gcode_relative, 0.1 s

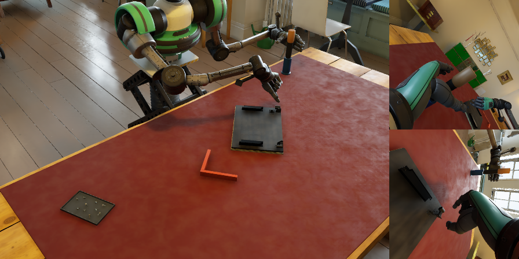R 521 187 841, 52 30 -80, -68 71 -17, 25, tips 15 19 124, 15 74 126, 7 43 74, -10 40 66, -21 39 59. L 314 526 928, 53 -85 5, -85 -53 -3, 96, tips 15 12 123, 21 -106 124, 4 -106 125, -13 -107 121, -28 -104 102. Base. Camera 1407 -1055 1720, -61 54 -58, 66 75 0

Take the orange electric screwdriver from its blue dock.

T2 G91 G1 X6.0 Y-8.8 Z0.4 A-0.4 B0.3 C0.0 S96.0
